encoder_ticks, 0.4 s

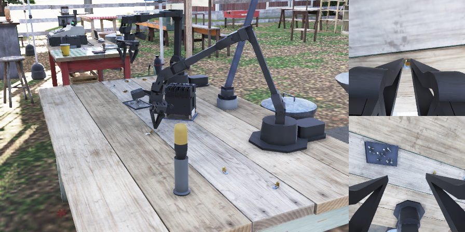R joints 20 -3 97 -1 85 0, 387 -351 210, 4 0 -100, 35 -94 1, 66. L joints 38 24 95 -6 51 -150, 445 192 35, 20 -5 -98, 19 98 -1, 11. Camera 897 1484 525, -36 -88 -31, -92 39 -2
2278,2009,3149,2042,3011,2043,66,2479,2316,3132,1977,2624,345,11

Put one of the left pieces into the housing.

2278,2009,3149,2042,3011,2043,66,2479,2338,3128,1974,2610,359,11
